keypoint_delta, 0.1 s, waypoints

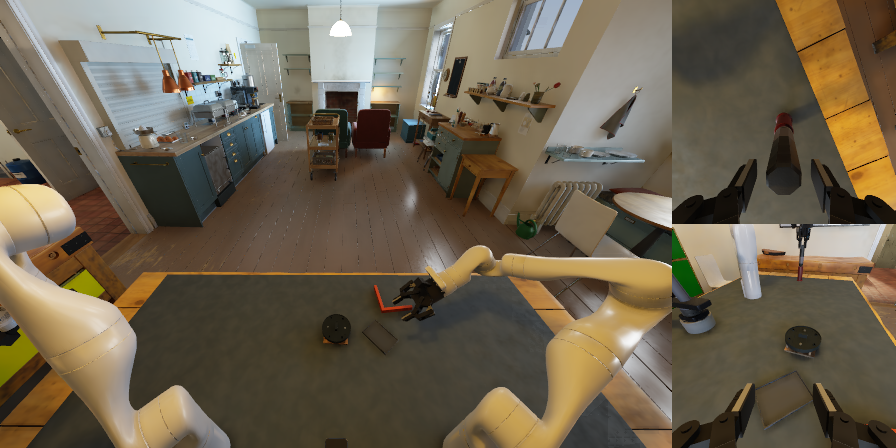R 233 692 471, -82 53 -22, -26 0 97, 60. L -730 615 346, 1 100 0, -91 1 43, 57. Camera 843, 0 58 82, 100 0 0

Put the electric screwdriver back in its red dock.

R499500500500500504502500495 L500459500500500500500500500
